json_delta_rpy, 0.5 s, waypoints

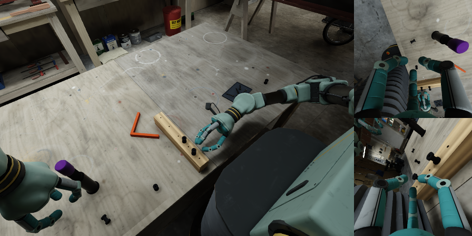R 367 -4 95, -1 97 -23, 0 -23 -97, 26, tips 0 -21 147, 18 10 147, -18 10 147. L 388 408 259, 0 0 -100, 96 28 0, 27, tips 0 22 146, 19 -10 146, -19 -10 146. Base. Camera 151 245 661, 51 -35 -78, -61 -79 -5

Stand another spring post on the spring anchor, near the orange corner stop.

{"right": {"position": {"x": -0.7, "y": -211.4, "z": 7.2}, "rotation": {"roll": -31.3, "pitch": 5.6, "yaw": 2.6}, "grip": 0.20, "thumb": {"thumb_x": 0.0, "thumb_y": -0.8, "thumb_z": 0.1}, "index": {"index_x": 1.1, "index_y": 0.4, "index_z": 0.0}, "middle": {"middle_x": -1.1, "middle_y": 0.4, "middle_z": 0.0}}, "left": {"position": {"x": 0.0, "y": -0.7, "z": 0.3}, "grip": 0.20, "thumb": {"thumb_x": 0.0, "thumb_y": 0.1, "thumb_z": 0.0}, "index": {"index_x": 0.3, "index_y": -0.3, "index_z": 0.1}, "middle": {"middle_x": -0.3, "middle_y": -0.3, "middle_z": 0.1}}}
